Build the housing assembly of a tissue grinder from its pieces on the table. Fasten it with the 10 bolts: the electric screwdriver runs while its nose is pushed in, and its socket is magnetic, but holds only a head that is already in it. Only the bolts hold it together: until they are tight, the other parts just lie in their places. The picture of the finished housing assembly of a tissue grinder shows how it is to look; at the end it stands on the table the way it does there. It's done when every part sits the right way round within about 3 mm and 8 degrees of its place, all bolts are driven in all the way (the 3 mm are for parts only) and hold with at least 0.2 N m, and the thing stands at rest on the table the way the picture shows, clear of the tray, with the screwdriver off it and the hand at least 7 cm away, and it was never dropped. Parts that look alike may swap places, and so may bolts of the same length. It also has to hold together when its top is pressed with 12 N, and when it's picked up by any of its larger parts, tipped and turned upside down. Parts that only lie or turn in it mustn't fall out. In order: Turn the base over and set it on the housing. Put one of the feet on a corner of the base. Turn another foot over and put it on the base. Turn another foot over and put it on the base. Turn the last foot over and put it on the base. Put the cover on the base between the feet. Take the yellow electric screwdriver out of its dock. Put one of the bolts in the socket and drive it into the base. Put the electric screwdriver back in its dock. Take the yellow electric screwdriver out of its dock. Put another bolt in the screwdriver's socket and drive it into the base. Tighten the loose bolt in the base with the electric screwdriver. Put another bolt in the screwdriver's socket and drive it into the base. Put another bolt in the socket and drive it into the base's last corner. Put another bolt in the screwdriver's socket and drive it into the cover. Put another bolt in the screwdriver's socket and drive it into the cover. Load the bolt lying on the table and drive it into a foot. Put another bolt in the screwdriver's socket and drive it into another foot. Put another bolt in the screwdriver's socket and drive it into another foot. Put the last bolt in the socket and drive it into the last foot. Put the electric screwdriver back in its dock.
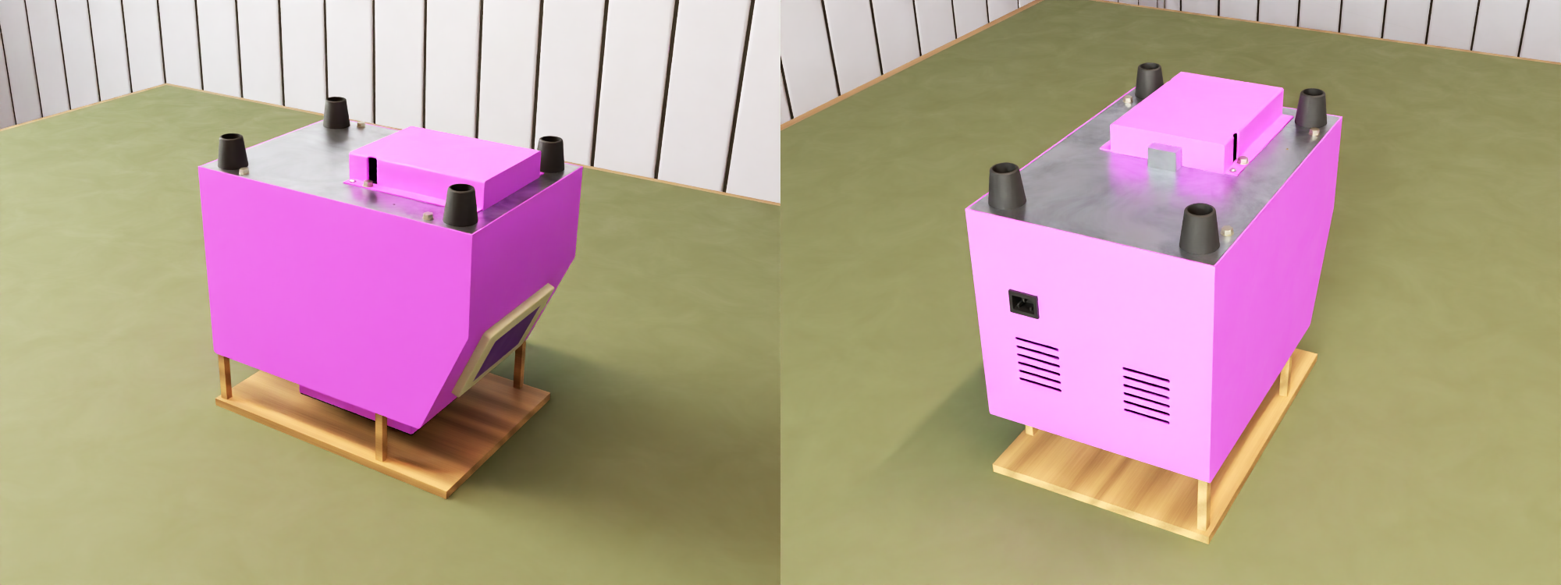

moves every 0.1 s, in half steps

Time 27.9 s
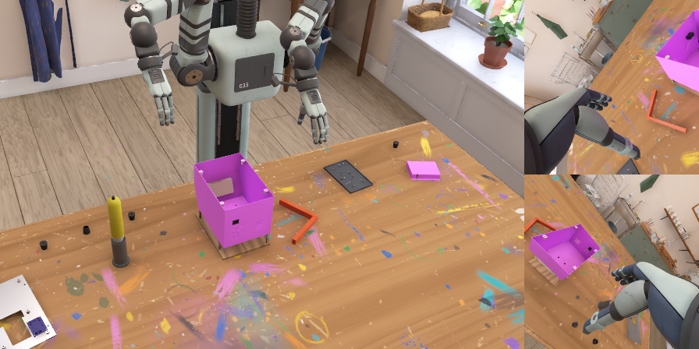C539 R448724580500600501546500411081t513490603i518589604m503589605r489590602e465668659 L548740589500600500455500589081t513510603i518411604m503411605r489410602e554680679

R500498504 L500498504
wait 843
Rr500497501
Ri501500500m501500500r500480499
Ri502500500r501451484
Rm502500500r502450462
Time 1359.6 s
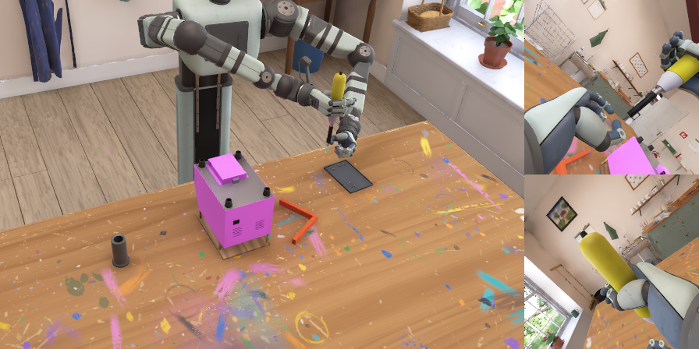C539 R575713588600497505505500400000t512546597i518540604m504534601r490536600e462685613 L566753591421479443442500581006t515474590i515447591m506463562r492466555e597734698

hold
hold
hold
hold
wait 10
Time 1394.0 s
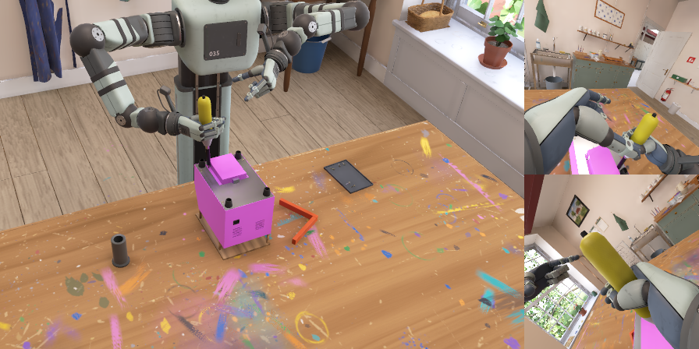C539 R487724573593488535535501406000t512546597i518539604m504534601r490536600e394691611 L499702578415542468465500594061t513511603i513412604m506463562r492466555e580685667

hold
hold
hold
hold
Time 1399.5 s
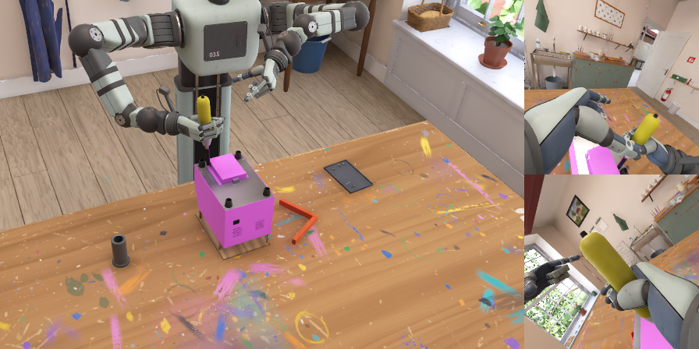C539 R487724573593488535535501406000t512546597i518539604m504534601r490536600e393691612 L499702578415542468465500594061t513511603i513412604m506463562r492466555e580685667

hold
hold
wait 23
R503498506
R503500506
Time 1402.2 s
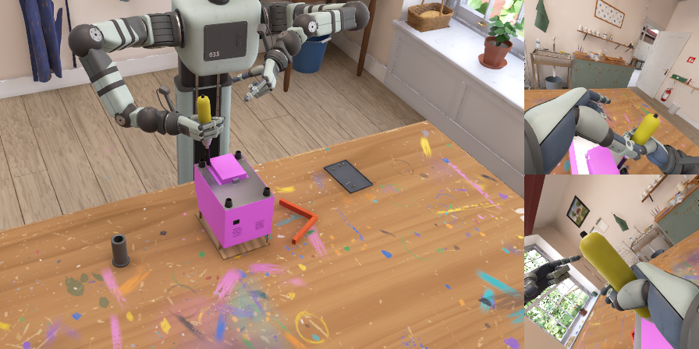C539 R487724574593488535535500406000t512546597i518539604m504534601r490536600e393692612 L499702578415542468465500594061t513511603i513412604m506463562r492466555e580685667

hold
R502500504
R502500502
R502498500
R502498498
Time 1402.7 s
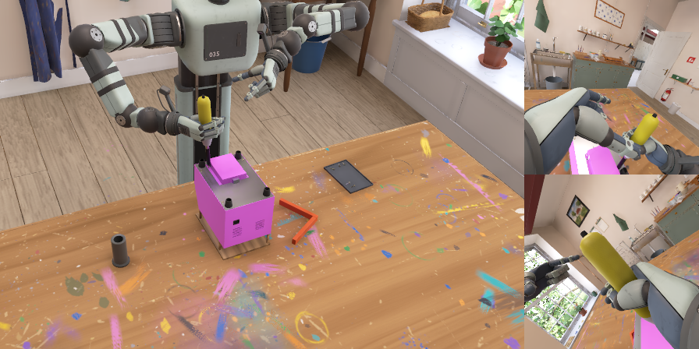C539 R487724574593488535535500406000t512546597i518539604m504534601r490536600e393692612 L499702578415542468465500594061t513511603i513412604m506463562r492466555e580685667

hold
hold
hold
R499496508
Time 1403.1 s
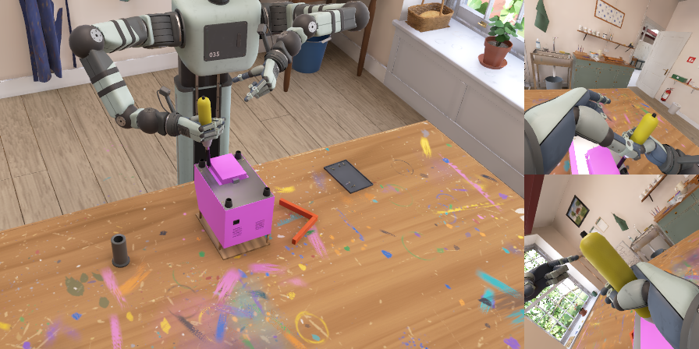C539 R487724573593488535535501406000t512546597i518539604m504534601r490536600e394692612 L499702578415542468465500594061t513511603i513412604m506463562r492466555e580685667

hold
R499498506
R499498506
hold
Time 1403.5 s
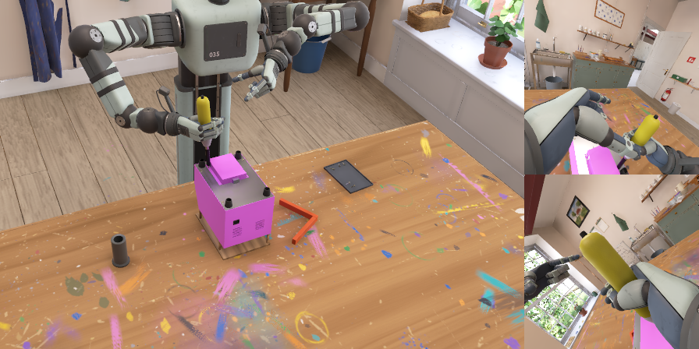C539 R487724574593487535535500406000t512546597i518539604m504534601r490536600e393692612 L499702578415542468465500594061t513511603i513412604m506463562r492466555e580685667

R500498504
R502500500
hold
R502498500
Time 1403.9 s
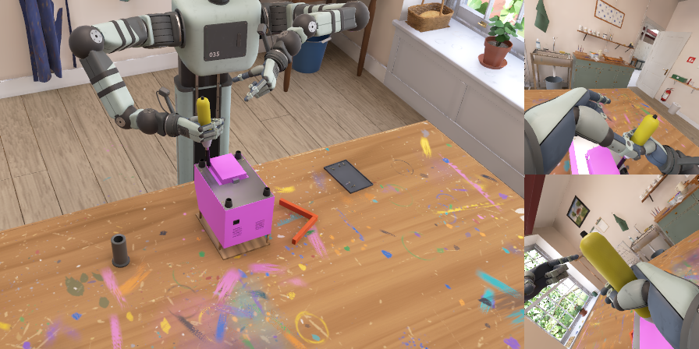C539 R487725573593487535535500406000t512546597i518539604m504534601r490536600e393692612 L499702578415542468465500594061t513511603i513412604m506463562r492466555e580685667

R502498500
R500500502
hold
R499500506
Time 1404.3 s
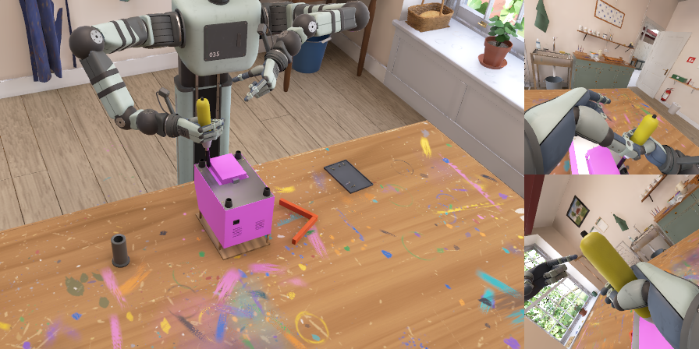C539 R487725573593487535535500406000t512546597i518539604m504534601r490536600e394693611 L499702578415542468465500594061t513511603i513412604m506463562r492466555e580685667

R499498508
R499498508
R499498506
hold
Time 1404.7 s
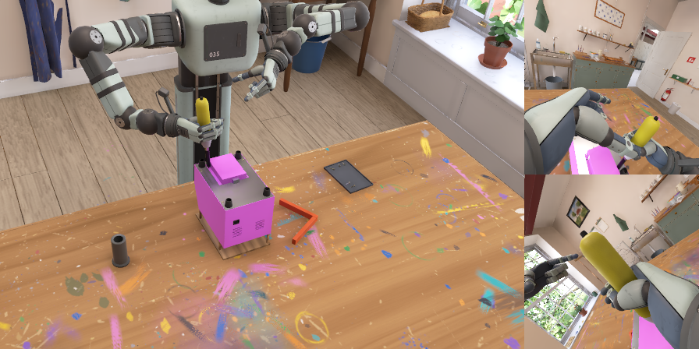C539 R486725574593487535535500406000t512546597i518539604m504534601r490536600e393693612 L499702578415542468465500594061t513511603i513412604m506463562r492466555e580685667

R500500502
R502500500
hold
R502498500
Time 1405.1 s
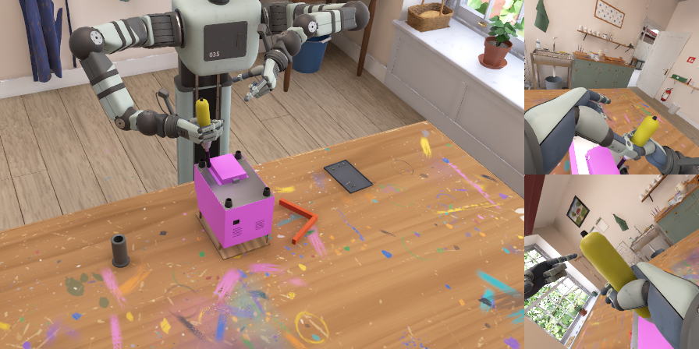C539 R487726573593487535535500406000t512546597i518539604m504534601r490536600e393693611 L499702578415542468465500594061t513511603i513412604m506463562r492466555e580685667

R502498500
R502498502
R503498506
R503498508
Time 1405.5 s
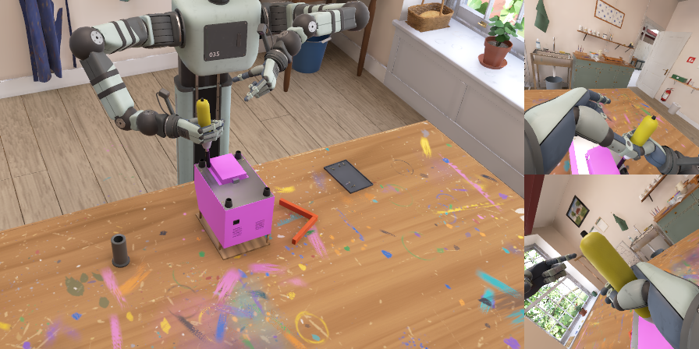C539 R487726573593488535535500406000t512546597i518539604m504534601r490536600e394693611 L499702578415542468465500594061t513511603i513412604m506463562r492466555e580685667

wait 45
Rr501498499
hold
Rr500498499
Rr500499499
hold
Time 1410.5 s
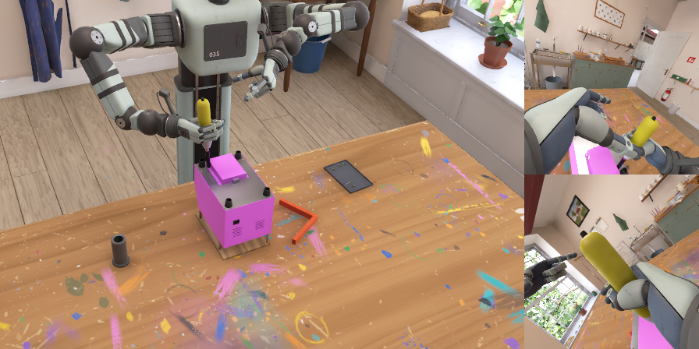C539 R487726573593488535535500406000t512546597i518539604m504534601r491536600e394693611 L499702578415542468465500594061t513511603i513412604m506463562r492466555e580685667

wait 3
Rr499500500
hold
hold
Rr501498500
hold
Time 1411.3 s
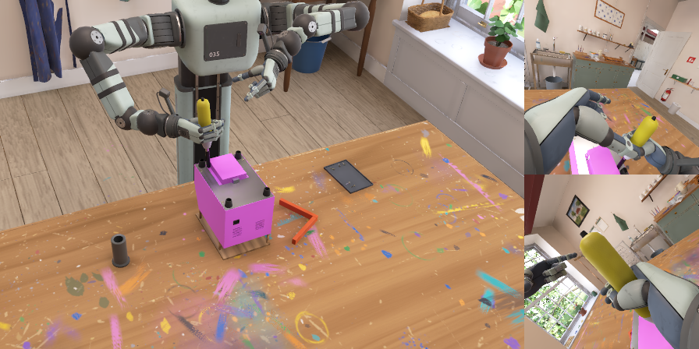C539 R487726573593488535535500406000t512546597i518539604m504534601r490536600e394693611 L499702578415542468465500594061t513511603i513412604m506463562r492466555e580685667

hold
hold
Rr500498499
hold
hold
Rr501498499
hold
hold
hold
Rr500499499
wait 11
Lt500498501i499502501
R500500504 L498500502t500495501i499506501
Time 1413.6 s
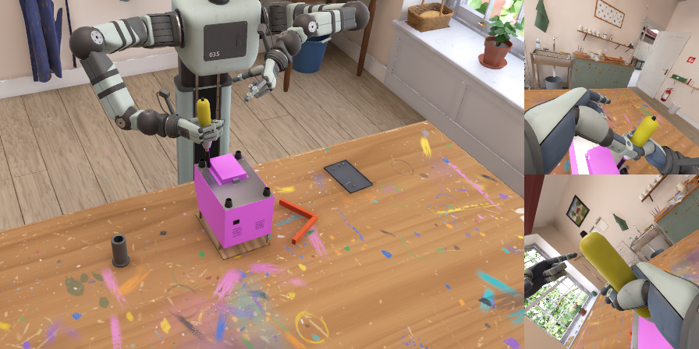C539 R487726573593488535535500406000t512546597i518539604m504534601r490536600e394693611 L499702578415542468465500594060t513510603i513413604m506463562r492466555e580685667

L492504501t500491501i500509501
R500504502 L486508498t500489501i500510500
R500506502 L481508496t500490501i500504500
L479510494t500494499i500504500
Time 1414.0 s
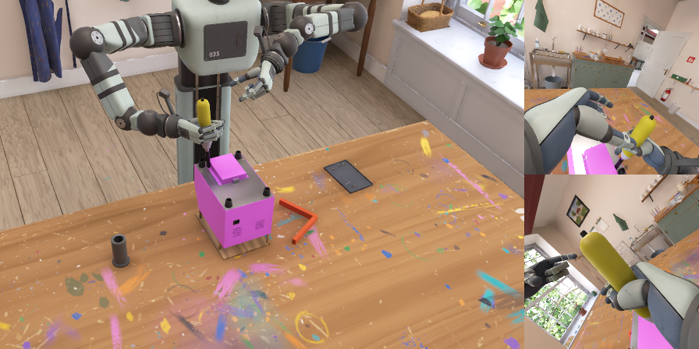C539 R487726574593488535535500406000t512546597i518539604m504534601r490536600e394693611 L496703577415542468465500594042t513498606i513424605m506463562r492466555e578686665

Rr500500501 L479512494t500499499i500501500
L479512494t500501500i500508500m500500499r500500499
Rr500499500 L477510494t500495501i501512500m500500497r500500498
Rr501497498 L477508494t500492500i501513499r500500497
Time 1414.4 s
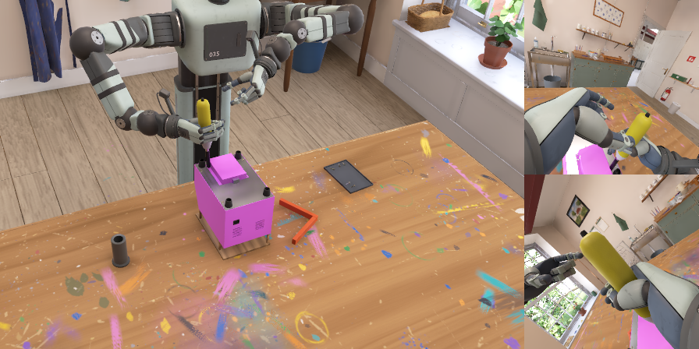C539 R487726574593488535535500406000t512546597i518539604m504534601r490537601e394693611 L492706575415542468465500594039t513497605i513429605m506463562r492466555e575686661

L477508494t500491500m500500497
L477510494t500501499i499491500m500500502r500500502e484512480
Rr499500500 L479510494
L479510494
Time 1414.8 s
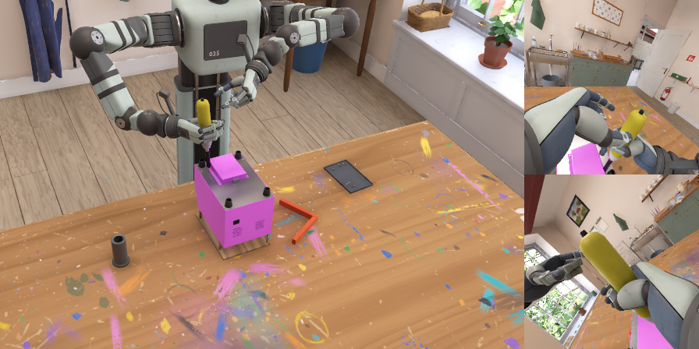C539 R487726574593488535535500406000t512546597i518539604m504534601r491536600e394693611 L486709573415542468465500594033t513492605i513430605m506463561r492466554e572688657

L481508496
Rr501498499 L486506498
L492504499
hold
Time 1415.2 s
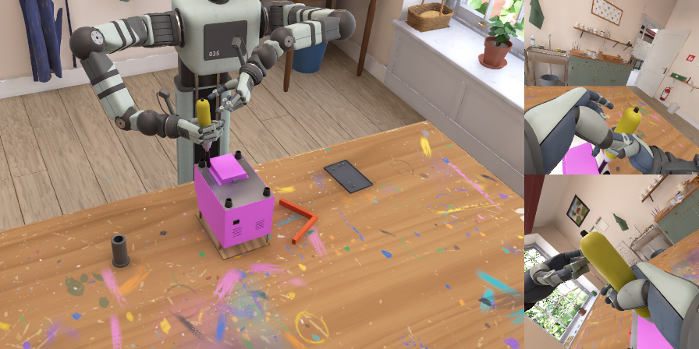C539 R487726574593488535535500406000t512546597i518539604m504534601r490536600e394693611 L483710572415542468465500594036t513494604i512427605m506463562r492466555e569688655

Rr500499500
hold
hold
hold
hold
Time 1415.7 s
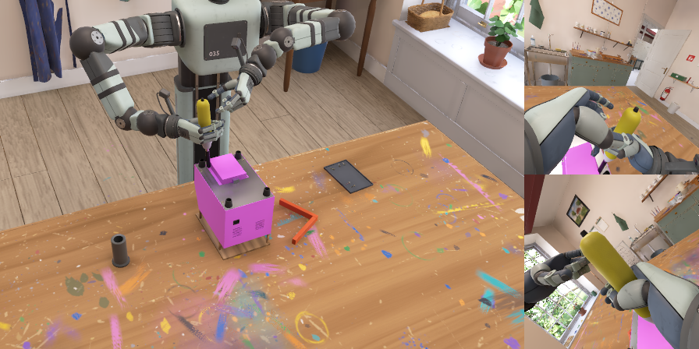C539 R487726574593488535535500406000t512546597i518539604m504534601r490536601e394693611 L483710572415542468465500594036t513494604i512427605m506463562r492466555e569688655

Rr501498499
hold
Rr500498499
Rr500499499
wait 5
Rr499500500
hold
hold
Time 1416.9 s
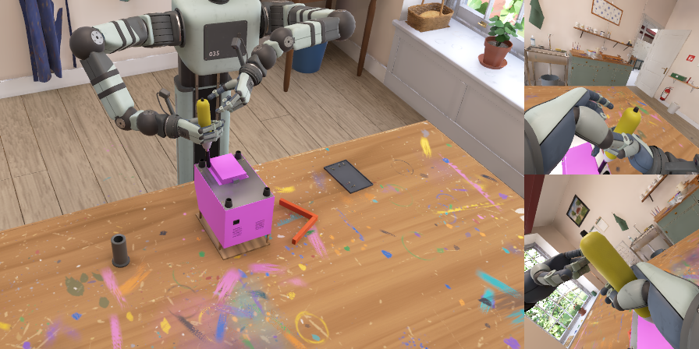C539 R487726574593488535535500406000t512546597i518539604m504534601r490536600e394693611 L483710572415542468465500594036t513494604i512427605m506463562r492466555e569688655

Rr501498500
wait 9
Rr500498499
hold
hold
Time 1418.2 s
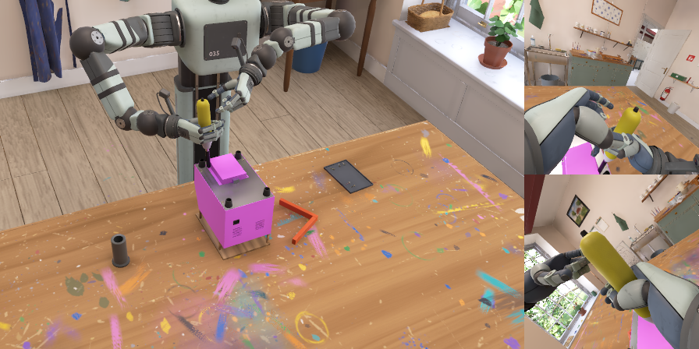C539 R487726574593488535535500406000t512546597i518539604m504534601r490536601e394693611 L483710572415542468465500594036t513494604i512427605m506463562r492466555e569688655

Rr501497499
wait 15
Lt500499500i500501500
L498500502t500498500
L496502500t500491500i501509500r500500499
L490504499t501482498i502518498m500500497r500500498
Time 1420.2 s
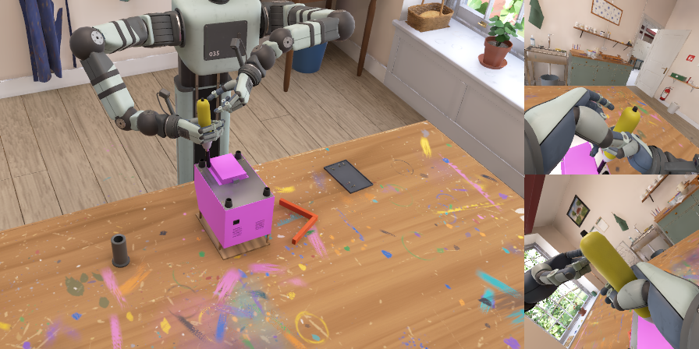C539 R487726574593488535535500406000t512546597i518539604m504534601r490535601e394693611 L482711572415542468465500594028t513488605i513433605m506463562r492466555e568688655

Rr501497498 L483508496t501474495i502525495r500500497
L481510494t499506500i499494500m500500501r500500501
Rr500498499 L479510494t499515502
Rr500500499 L481508496t500518502i499482502
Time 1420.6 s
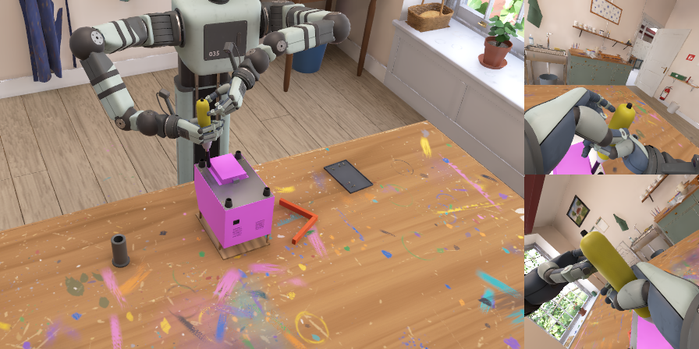C539 R487726573593488535535500406000t512546597i518539604m504534601r490535600e394693611 L478713570415542468465500594026t512487605i513433605m506463562r492466555e565689652

L488506497t500507500i500493500
Rr500499499 L494502499i500499500
Rr500499500
Rr500500501
Rr500499500 Lt500496500i500503500
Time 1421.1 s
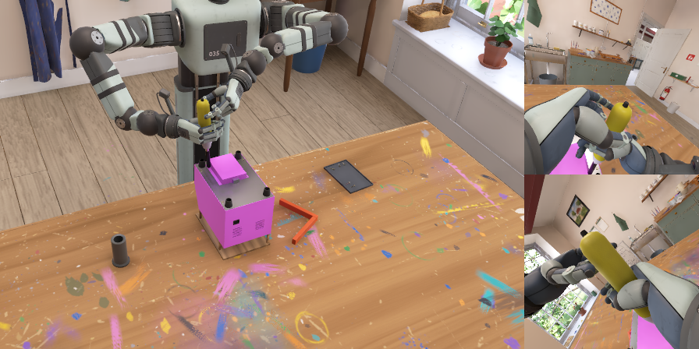C539 R487726574593488535535500406000t512546597i518539604m504534601r490536600e394693611 L476714569415542468465500594032t513491604i513430605m506463562r492466555e563689651

Lt500494500i500505500
Rr501497499 Li500505500
Lt500499500i500501500
Lt501490499i501511499m500501499r500500499
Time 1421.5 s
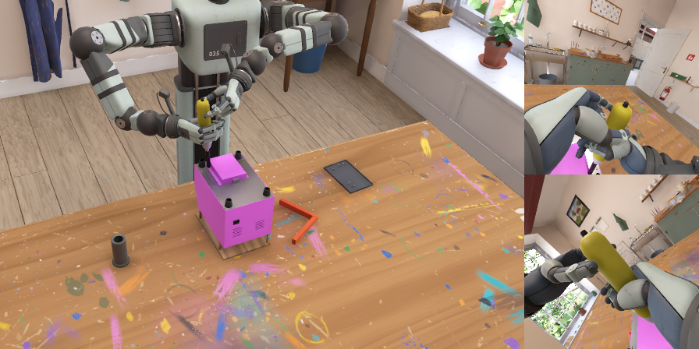C539 R487726574593488535535500406000t512546597i518539604m504534601r491536600e394693611 L476714569415542468465500594024t513486604i513435605m506463562r492466555e563689651

Lt502477495i503523495m500500497r500500498
Lt503467489i504532489r500500497
Lt502477493i503521493m500500497
R500504502 Li501521493m500500497r500500498
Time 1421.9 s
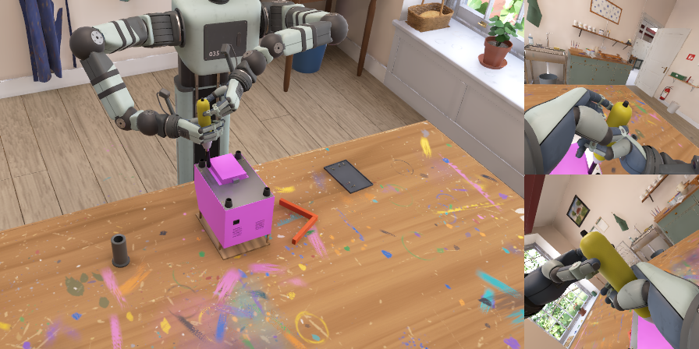C539 R487726574593488535535500406000t512546597i518539604m504534601r491536600e394693611 L476714569415542468465500594016t514481604i515441605m506463558r492466552e563689651

Lt502469488i502530487r500500498
Lt503466486i504532485m500500497r500500498
Lt504463483i506536483r500500498
R500504502 Lm500500498r500500498
Lm500500498r500499498
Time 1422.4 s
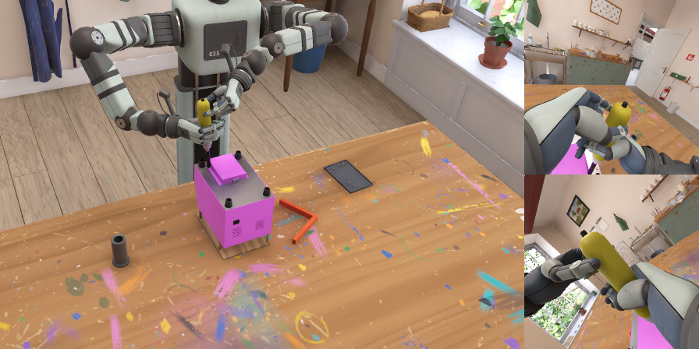C539 R487727574593488535535500406000t512546597i518539604m504534601r491536600e394693611 L476714569415542468465500594016t513480604i512441605m506463555r492466549e563689651

hold
Lm500499498r500499499
Lr500499499
hold
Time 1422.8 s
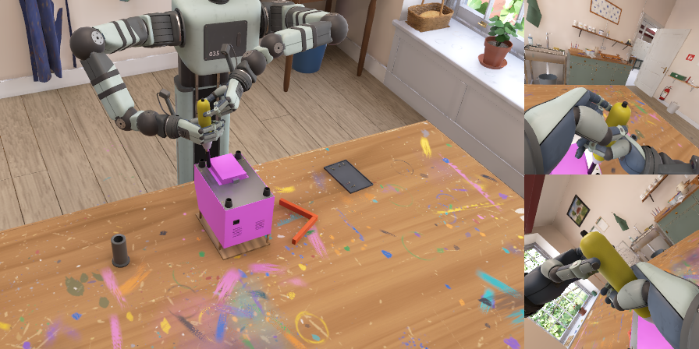C539 R487727574593488535536500407000t512546597i518539604m504534601r491535600e394693611 L476714569415542468465500594016t513480604i512440605m506462553r492465548e563689651

Lr500499499
hold
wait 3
L502500504
R500506504 L502502502
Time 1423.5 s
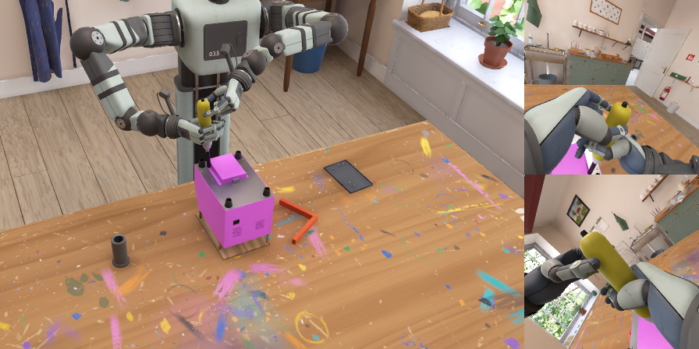C539 R487727574593488535536500407000t512546597i518539604m504534601r491535600e394693611 L476714569415542468465500594016t513480604i512440605m506462552r492464547e563690651

L502502502
R500506502 L502502502
hold
L502502504
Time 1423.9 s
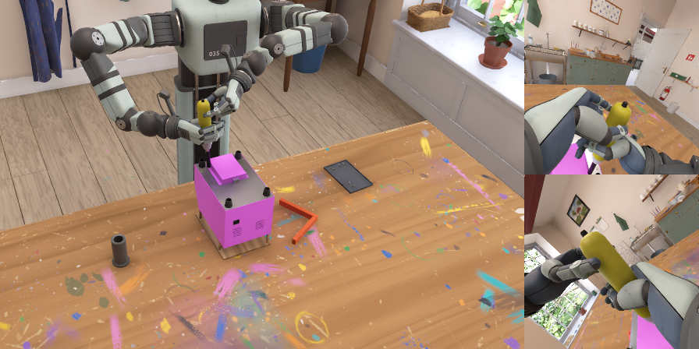C539 R487727574593488535536500407000t512546597i518539604m504534601r491535600e394693611 L476714569415542468465500594016t513480604i512441605m506462552r492464547e563690651

hold
R500506502 L502502502
hold
Ri498483491
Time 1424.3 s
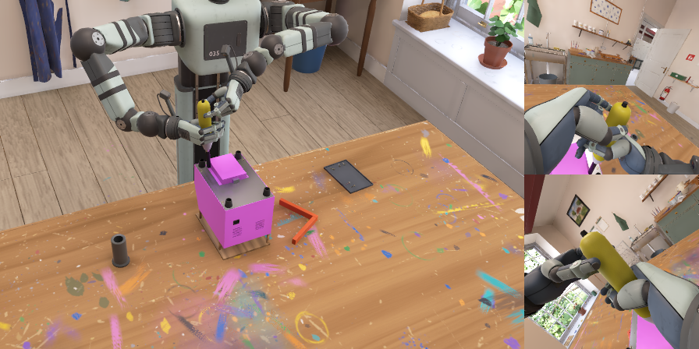C539 R487727574593488535536500407000t512546597i518539604m504534601r491535600e395694610 L476715569415542468465500594016t513480604i512441605m506462552r492464547e563690651

hold
hold
L500502502
R498506502
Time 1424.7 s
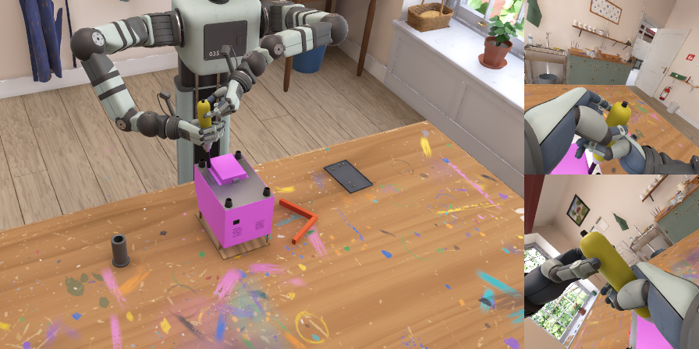C539 R487727573593489535536500407000t512546597i518540604m504534601r491535600e395694610 L476715569415542468465500594016t513480604i512441605m506462552r492464547e563690651

hold
R500504504
R500504504 L502500504
Ri498482490
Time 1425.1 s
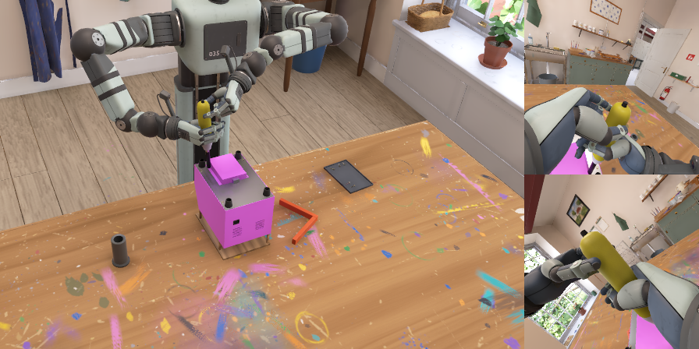C539 R487728574593489535536500407000t512546597i518540604m504534601r491535600e395694610 L476715569415542468465500594016t513480604i512441605m506462552r492464547e563690651

R500506502r500499499 L502502502
hold
hold
hold
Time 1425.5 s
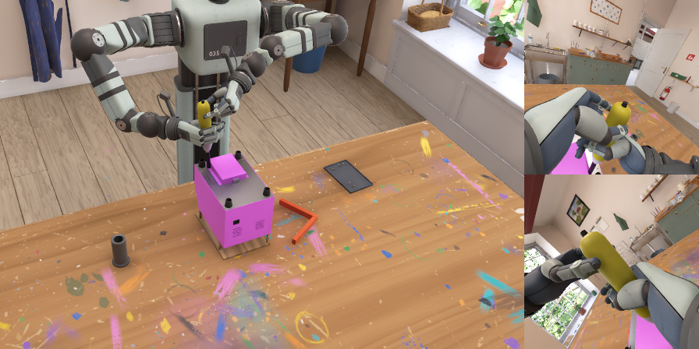C539 R487728574593489535536500407000t512546597i518540604m504534601r491536600e395694610 L476715569415542468465500594016t513480604i512441605m506462552r492464547e563690651

hold
R500506502 L502500504
L502502504
hold
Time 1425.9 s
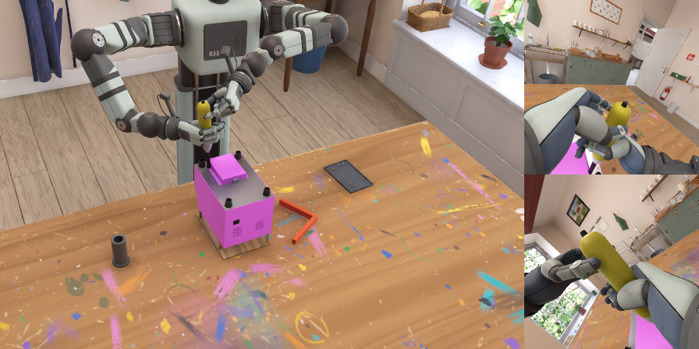C539 R487728574593489535535500407000t512546597i518540604m504534601r491536600e395694610 L476715569415542468465500594016t513480604i512441605m506462552r492464547e563690651

R498506502
hold
hold
hold
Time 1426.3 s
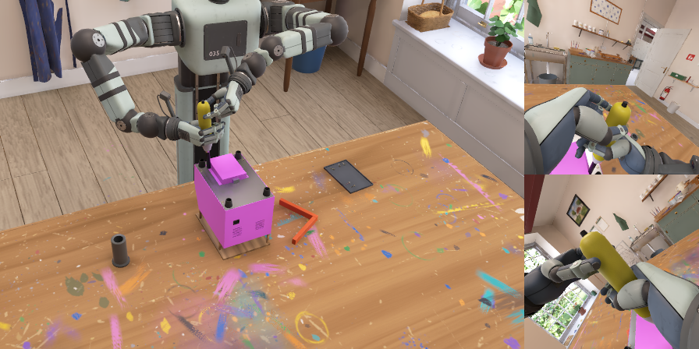C539 R487728574593489535536500407000t512546597i518540604m504534601r491536600e395694610 L476716570415542468465500594016t513480604i513441605m506462552r492464547e563690651

hold
hold
hold
Rt506518489
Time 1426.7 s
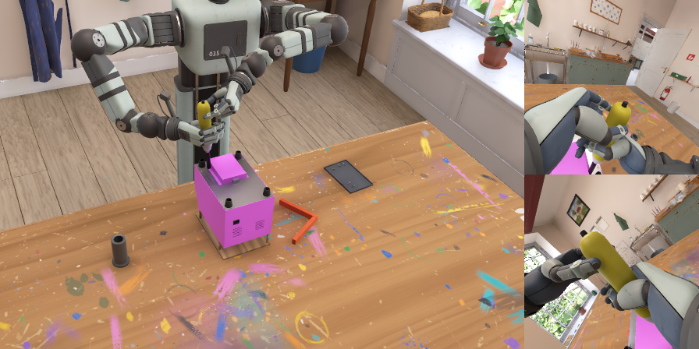C539 R487728574593489536536500407000t512546597i518540604m504534601r491536600e395694610 L476716570415542468465500594016t513480604i513441605m506462552r492464547e563690651

hold
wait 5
L502498502t503463483
R500502502
L502496502
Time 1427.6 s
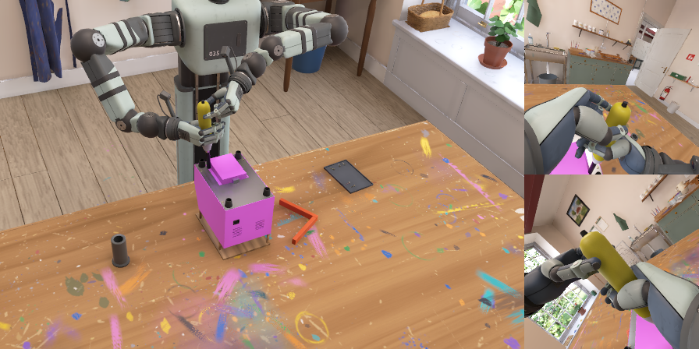C539 R487728574593489535535500406000t512546597i518540604m504534601r491536600e395694610 L476715569415542468465500594016t513480604i513441605m506462552r492464547e563690651

R498500502 L502496502
R498496502 L502494502t503468487i505532486
R500496502 L502494502t501486497i502514497
R500498502r500499500 L502494504t500501500i499500500
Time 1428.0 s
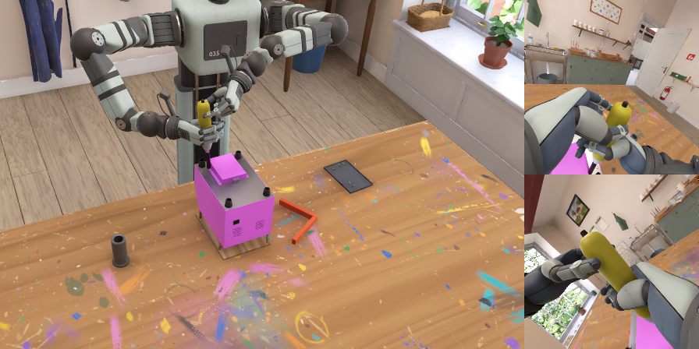C539 R487728573593489535535500406000t512546597i518540604m504534601r491536600e394693611 L476715569415542468465500594017t513481604i513441605m506462552r492464547e563690651

Li499500500
L500496504i500499500
Rr500498499 Lt500500499
L502496504t500501500i500499500
L509494507t500506500i500495500m500501502r500501502
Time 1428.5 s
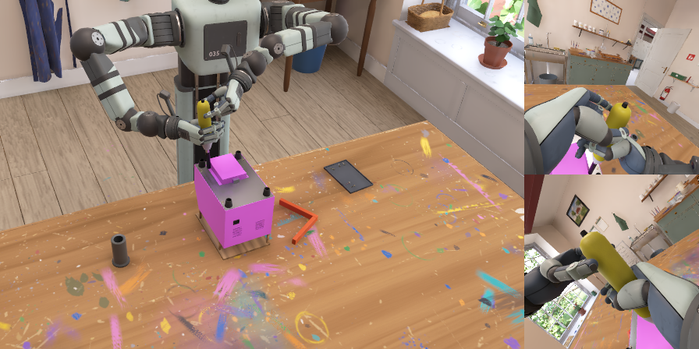C539 R487727573593488535535500406000t512546597i518540604m504534601r490536600e394693611 L476714569415542468465500594021t513483604i512437605m506462552r492464547e563690651

R500500504r501498499 L519488510t500510500i500490500m500501506r500501504
L536482516t500510500i500489500m500502506r500501504
L552474520t500506500i500494500m500501506r500501505
L563468525t500502500i500499500m500500504r500501504e546496535
